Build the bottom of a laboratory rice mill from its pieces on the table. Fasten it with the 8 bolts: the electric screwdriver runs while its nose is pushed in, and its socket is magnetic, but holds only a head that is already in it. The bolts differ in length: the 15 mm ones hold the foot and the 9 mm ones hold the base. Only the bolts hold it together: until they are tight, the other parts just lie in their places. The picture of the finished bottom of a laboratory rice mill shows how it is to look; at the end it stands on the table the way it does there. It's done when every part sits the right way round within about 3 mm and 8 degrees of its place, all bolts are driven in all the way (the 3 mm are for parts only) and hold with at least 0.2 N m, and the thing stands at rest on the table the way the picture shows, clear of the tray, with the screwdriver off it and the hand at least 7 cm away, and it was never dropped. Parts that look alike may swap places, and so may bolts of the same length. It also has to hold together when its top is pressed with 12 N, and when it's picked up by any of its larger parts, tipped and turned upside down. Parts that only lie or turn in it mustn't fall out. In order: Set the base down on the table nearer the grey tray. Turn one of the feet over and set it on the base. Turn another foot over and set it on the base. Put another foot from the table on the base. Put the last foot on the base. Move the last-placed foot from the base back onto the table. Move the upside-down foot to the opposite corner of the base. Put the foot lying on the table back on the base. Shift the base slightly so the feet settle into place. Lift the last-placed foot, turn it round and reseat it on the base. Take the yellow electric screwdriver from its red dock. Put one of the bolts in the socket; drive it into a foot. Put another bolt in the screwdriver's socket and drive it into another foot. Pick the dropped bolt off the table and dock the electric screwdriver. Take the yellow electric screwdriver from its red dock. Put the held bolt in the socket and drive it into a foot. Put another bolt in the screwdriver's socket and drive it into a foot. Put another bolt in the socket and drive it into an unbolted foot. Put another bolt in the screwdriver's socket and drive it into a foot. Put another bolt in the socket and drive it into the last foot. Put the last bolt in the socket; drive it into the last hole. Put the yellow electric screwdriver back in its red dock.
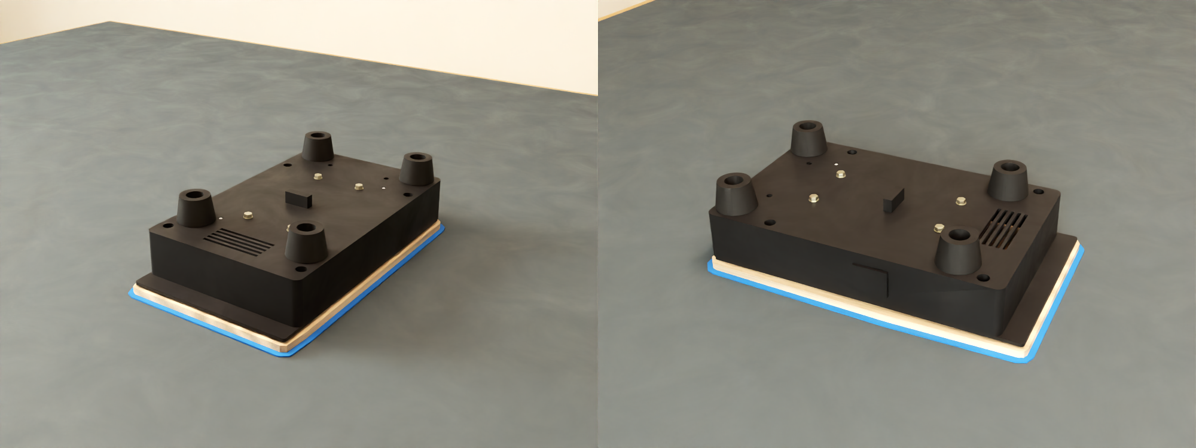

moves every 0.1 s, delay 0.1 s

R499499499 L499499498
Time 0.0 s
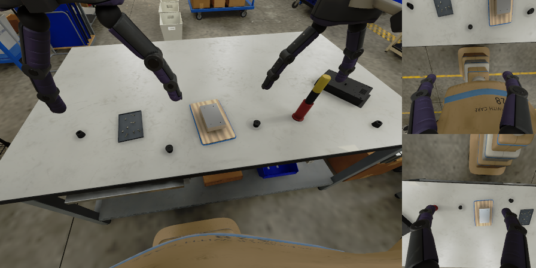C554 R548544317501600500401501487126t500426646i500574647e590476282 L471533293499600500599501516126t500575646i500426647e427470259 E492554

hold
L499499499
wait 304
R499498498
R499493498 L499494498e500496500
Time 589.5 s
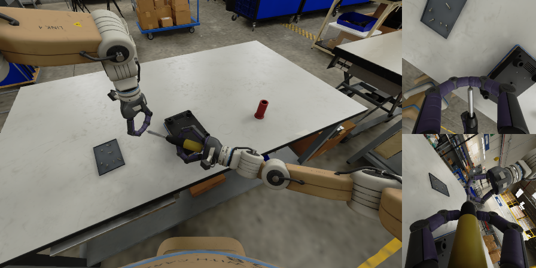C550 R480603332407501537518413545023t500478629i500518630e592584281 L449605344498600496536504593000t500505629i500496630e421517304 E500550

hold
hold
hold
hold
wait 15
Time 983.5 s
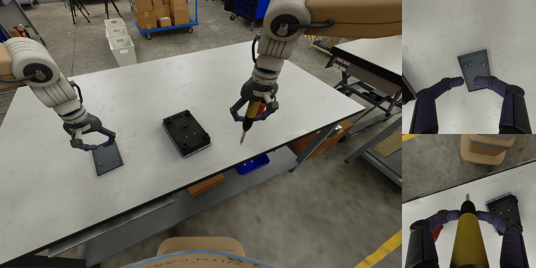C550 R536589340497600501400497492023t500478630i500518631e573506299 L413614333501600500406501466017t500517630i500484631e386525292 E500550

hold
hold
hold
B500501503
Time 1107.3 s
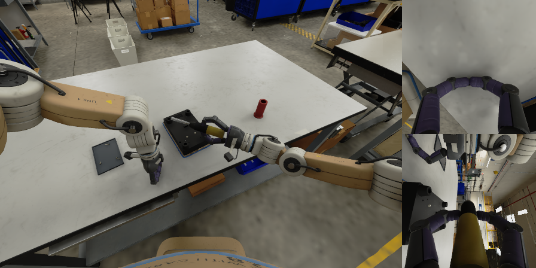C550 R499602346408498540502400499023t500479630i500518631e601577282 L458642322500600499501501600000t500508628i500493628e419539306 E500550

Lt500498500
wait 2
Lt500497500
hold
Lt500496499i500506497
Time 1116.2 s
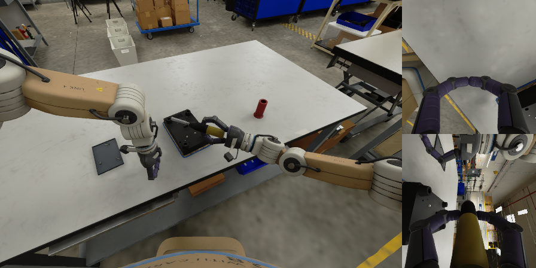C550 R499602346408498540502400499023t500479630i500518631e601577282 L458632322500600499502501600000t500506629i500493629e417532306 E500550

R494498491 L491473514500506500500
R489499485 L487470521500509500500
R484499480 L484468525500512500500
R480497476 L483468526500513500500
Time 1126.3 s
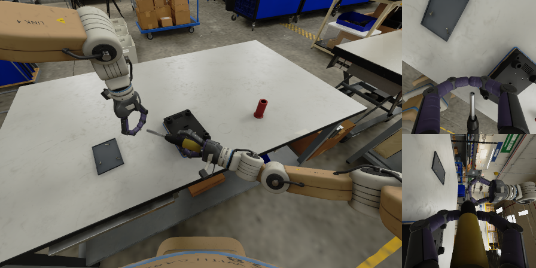C550 R480602332408498540502400501023t500479630i500518631e592583281 L446603344499600499537501593000t500506629i500493630e416514302 E500550

R500499499497500501500 L503499497
R500499499 L503498497
R500498499498500500500
hold
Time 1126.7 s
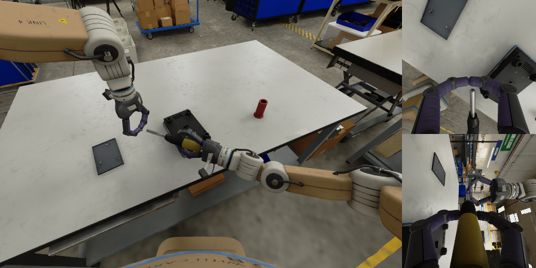C550 R480602332408499540503400504023t500479630i500518631e592584281 L447603344499600499537501593000t500506629i500493630e417514302 E500550

hold
hold
hold
Li500519481
hold
hold
hold
hold
hold
hold
hold
hold
hold
hold
hold
hold
hold
hold
hold
hold
hold
hold
hold
hold
hold
hold
Li500520481
hold
hold
hold
hold
hold
hold
hold
hold
hold
hold
hold
hold
hold
Lt500493498
hold
Li500520480
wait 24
Lt500494498
hold
hold
hold
hold
hold
L501499498
L503499498
L505499499
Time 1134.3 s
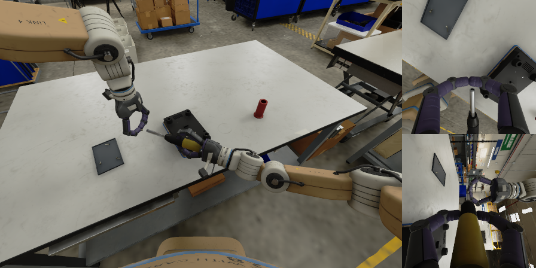C550 R480602332408499540503400505023t500479630i500518631e592583281 L447603344499600499537501593000t500506629i500493630e417514302 E500550

L507499499
L507499499499500500500
L506499499
L504499499
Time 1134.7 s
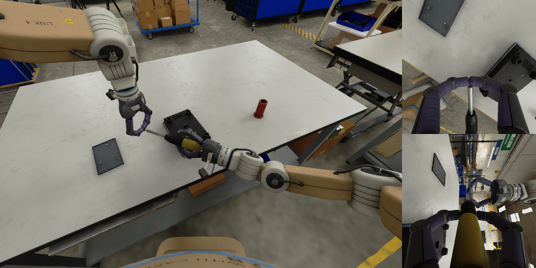C550 R480602332408499540503400505023t500479630i500518631e592583281 L450603344499600498537502593000t500506629i500493630e419514303 E500550

L503499498
hold
L502498498i500520479
L503498498
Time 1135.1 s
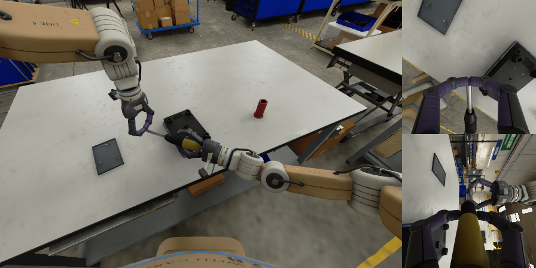C550 R480602332408499540503400505023t500479630i500518631e592583281 L451603344499600498537502593000t500506629i500493630e421514303 E500550

L503498497
hold
hold
hold
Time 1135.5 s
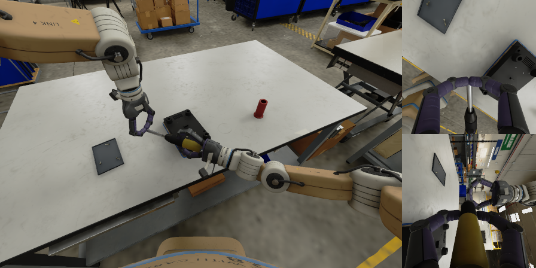C550 R480602332408499540503400505023t500479630i500518630e592583281 L452603344499600498537502593000t500507629i500493630e421514303 E500550

hold
hold
hold
hold
hold
hold
hold
hold
hold
hold
hold
hold
hold
hold
hold
hold
hold
hold
hold
hold
hold
hold
hold
Lt500494499
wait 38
Lt500495499i500518482
Lt500498499i500508493
Lt500501500i500499500
Lt500503500i500497500
hold
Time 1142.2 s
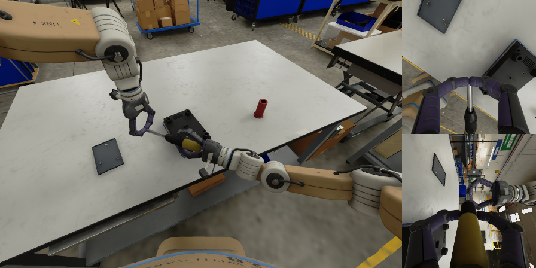C550 R480602332408499540503400505023t500479630i500518631e592583281 L452603344499600498537502593000t500507629i500493630e421514303 E500550

hold
Lt500503500i500497500
Lt500503500
Lt500503500
hold
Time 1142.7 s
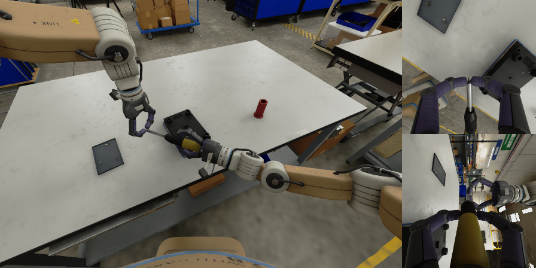C550 R480602332408499540503400505023t500479630i500518631e592583281 L452603343499600498537502593005t500511629i500489630e421514303 E500550

Lt500501501i500498501
L499499499t500501501
L497498499
R501498499 L494496501
R503498498 L491494502
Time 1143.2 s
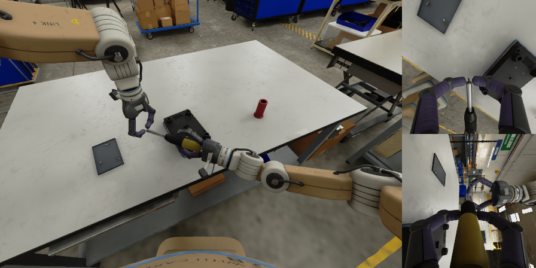C550 R479602332408499540503400505023t500479630i500518631e592583281 L451603344499600498537502593010t500513630i500487630e421514303 E500550

R508497498500499498500e508492504 L486492503
R515495500499498496500 L481491504t500503500i500497500
R524492503498497493500 L477492500t500504500i500496500
R533490506497496490500 L475494493i500497500e483493494
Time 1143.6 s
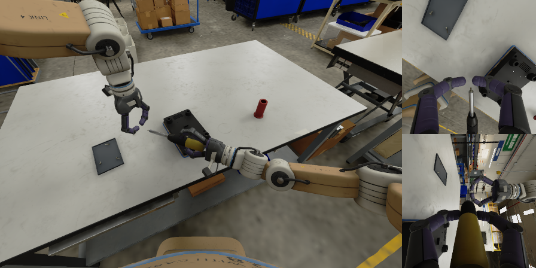C550 R483601332408502538500400506023t500479630i500518631e596580282 L446600346500600498537502593011t500514630i500487630e418513302 E500550

R539488509496495487500 L474499481
R541486509495495485500 L474503471
R543484511495494483500e526450505 L474505466
R543485512495494483500 L475506466
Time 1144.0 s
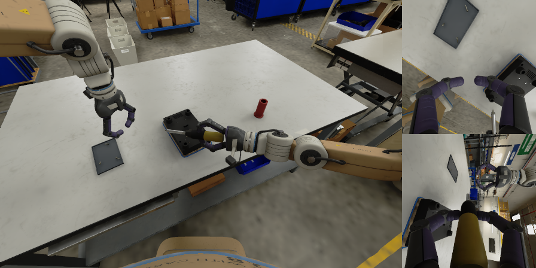C550 R499597335408521532482402511023t500479630i500518631e610565284 L435600339499600498537502593017t500517630i500484631e405509298 E500550

R542485514496494482500 L481505473
R543486515496494481500 L488503480
R542486515496493481500 L494500489
R542487515496493480500 L498499495
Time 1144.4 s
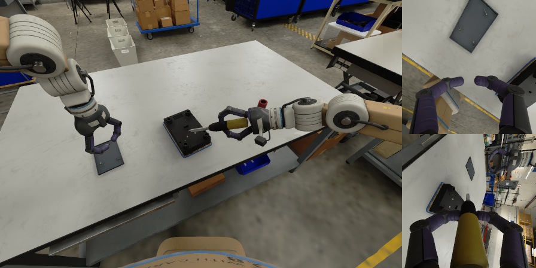C550 R517593340414546522456411515023t500479630i500518631e617547285 L427603328500600498537502593017t500517630i500484631e393511293 E500550

R543488515496493479500e487457512
R543489514497493478500
R544488514498493477500
R542488512498493477500
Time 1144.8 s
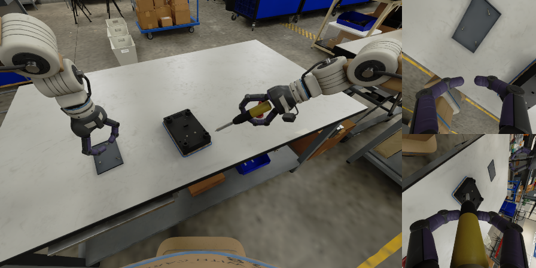C550 R536589346430570511431429513023t500479630i500518631e613529289 L426602327499600498537502593017t500517630i500484631e392510292 E500550

R542490511499492476500
R541491511499492475500
R540493511500493474500
R538496511501493474500
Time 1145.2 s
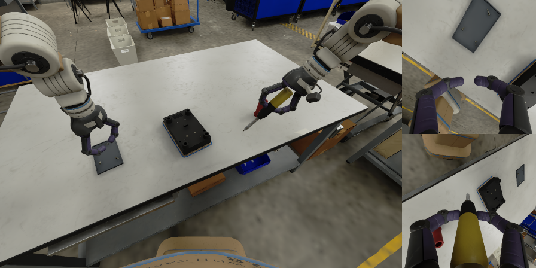C550 R555586351456590502410456506023t500479629i500518631e600514294 L426602327499600498537502593017t500517630i500484631e392510292 E500550

R535498508502493477500
R530499504502493480500
R523500501501495484500
R515500500501497489500
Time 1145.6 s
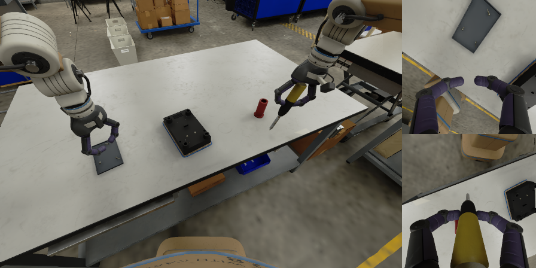C550 R571586355487599500401487495023t500479629i500518631e585508297 L426602327499600498537502593017t500517630i500484631e392510292 E500550

R508499499501498494500
R503499498501499497500
hold
R500498498
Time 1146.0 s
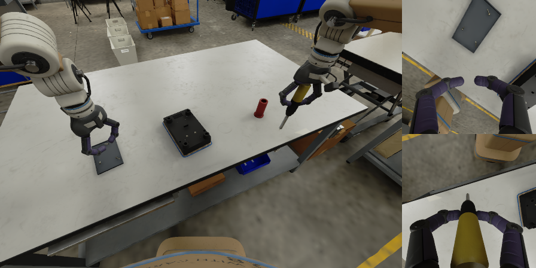C550 R576587356497600501400498492023t500479629i500518631e582507298 L426602327499600498537502593017t500517630i500484631e392510292 E500550

hold
B500500503
B500500511
B501500523
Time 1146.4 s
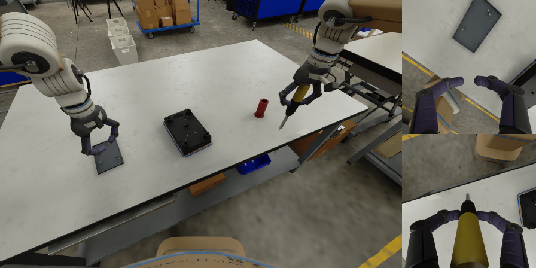C550 R576587356498600501400498492023t500479629i500518631e582507298 L426602327499600498537502593017t500517630i500484631e392510292 E500550

B501500535
B501500547
B502500557
B502501565
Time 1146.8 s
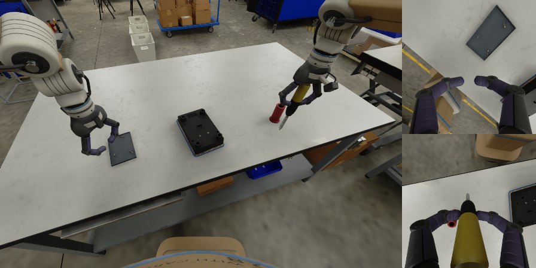C550 R576587356498600501400498492023t500479629i500518631e584507296 L426602327499600498537502593017t500517630i500484631e393510294 E500550

B502501570
B502500575
B502500576
B502501579
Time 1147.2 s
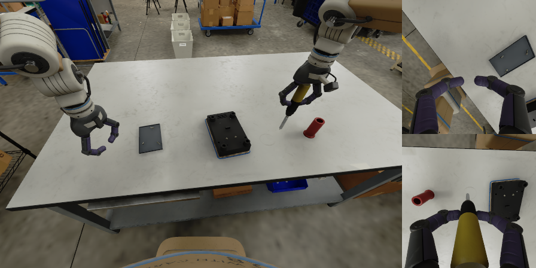C550 R576587356498600501400498492023t500479629i500518631e584507295 L426602327499600498537502593017t500517630i500484631e394510295 E500550

B502501576
B502500571
B502500565
B502500558
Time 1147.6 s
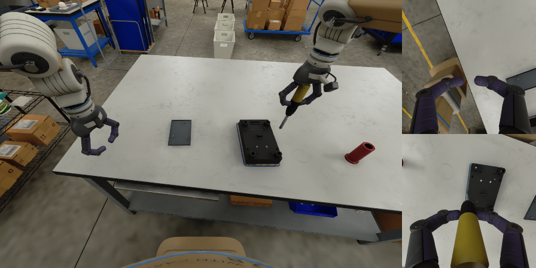C550 R576587356498600501400498492023t500479629i500518631e584507295 L426602327500600498537502593017t500517630i500484631e394510294 E500550

B501500547
B501501536
B501501525
B500500512
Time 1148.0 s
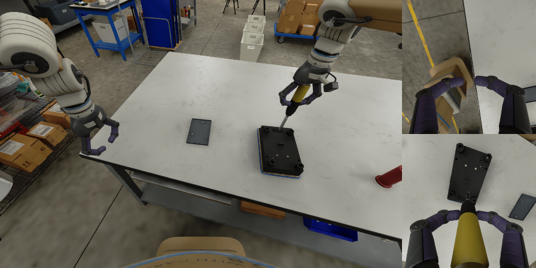C550 R576587356498600501400498492023t500479629i500518631e583507297 L426602327500600498537502593017t500517630i500484631e393510292 E500550

hold
hold
hold
hold
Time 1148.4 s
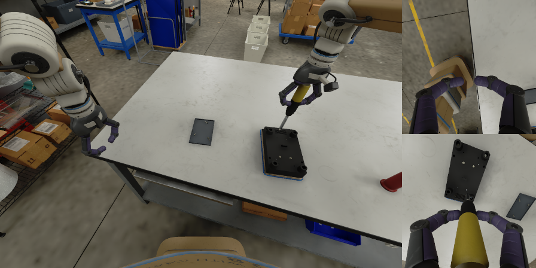C550 R576587356498600501400498492023t500479629i500518631e582507298 L426602327499600498537502593017t500517630i500484631e392510292 E500550

hold
hold
hold
hold
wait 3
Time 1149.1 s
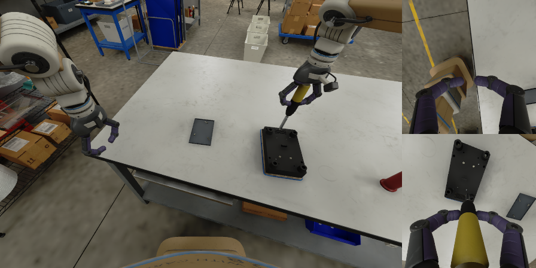C550 R576587356498600501400498492023t500479629i500518631e582507298 L426602327499600498537502593017t500517630i500484631e392510292 E500550

hold
hold
hold
hold
hold
Ri500471480
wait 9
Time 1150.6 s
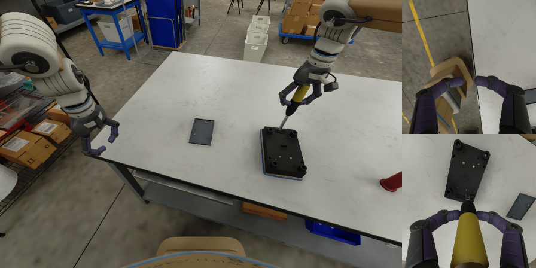C550 R576587356498600501400498492023t500479629i500518631e582507298 L426602327499600498537502593017t500517630i500484631e392510292 E500550

hold
hold
hold
hold
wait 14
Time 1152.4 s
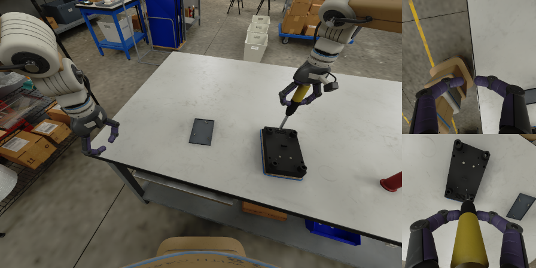C550 R576587356498600501400498492023t500479629i500518631e582507298 L426602327499600498537502593017t500517630i500484631e392510292 E500550

hold
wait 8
Rt500519488
hold
hold
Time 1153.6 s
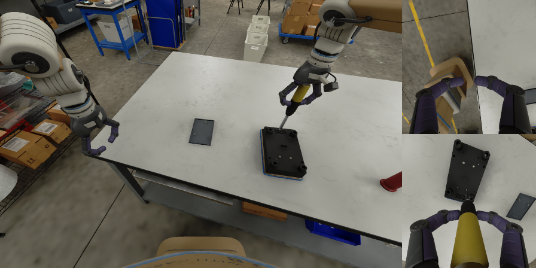C550 R576587356498600501400498492023t500479629i500518631e582507298 L426602327499600498537502593017t500517630i500484631e392510292 E500550

hold
hold
hold
hold
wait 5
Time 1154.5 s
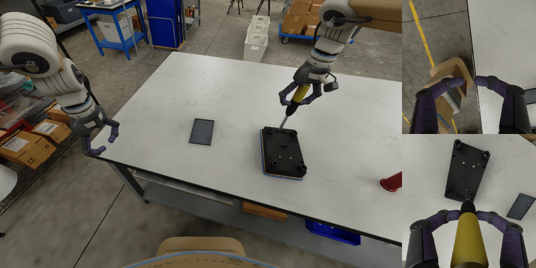C550 R576587356498600501400498492023t500479630i500518631e582507298 L426602327499600498537502593017t500517630i500484631e392510292 E500550

hold
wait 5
R501501497
R501504496
R502510496
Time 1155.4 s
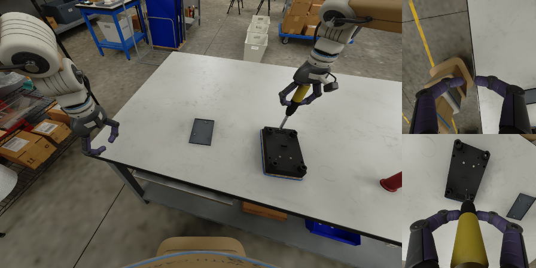C550 R576587356498600501400498492023t500479630i500518631e582508298 L426602327499600498537502593017t500517630i500484631e392510292 E500550

R503515495e506514504
R503515495
R503514496
R501509497
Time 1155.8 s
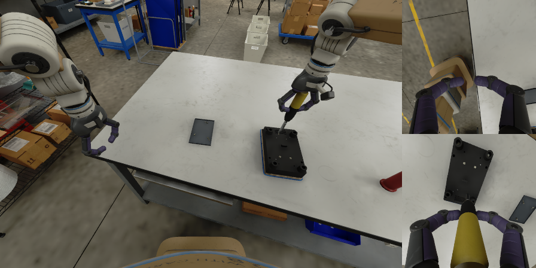C550 R577593355498600501400498492023t500479629i500518631e586512299 L426602327499600498537502593017t500517630i500484631e392510292 E500550

R500505497
hold
hold
hold
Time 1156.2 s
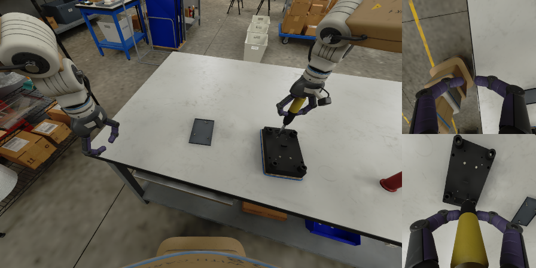C550 R577597354498600501400498492023t500479629i500518631e587513299 L426602327499600498537502593017t500517630i500484631e392510292 E500550

hold
hold
hold
hold
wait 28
